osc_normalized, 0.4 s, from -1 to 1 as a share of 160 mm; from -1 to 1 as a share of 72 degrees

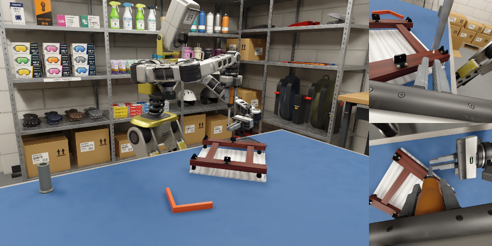R 391 63 254, -1 1 -100, 26 97 0, 35. L 393 76 102, -26 -94 -21, -97 26 0, 9. Base. Camera 1036 -1170 507, -58 77 -26, 80 60 1

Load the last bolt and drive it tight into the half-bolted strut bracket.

[0.021, -0.238, -0.021, 0.000, 0.000, 0.000, 1.00, 0.018, 0.207, 0.048, 0.080, -0.019, 0.001, 0.67, 0.000, 0.000, 0.000]
